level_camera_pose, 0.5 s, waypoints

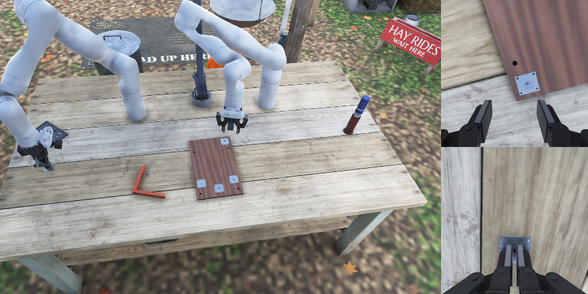R -664 1009 707, 0 100 0, 25 0 -97, 4. L 79 984 894, -1 100 -1, -99 -1 12, 52. Camera 1844, 3 78 63, 100 -3 0
R334752427500600500525500403004 L520746473499600499401499512052

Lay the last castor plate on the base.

R382745435500600500483500402000 L553707467500600500400500497062
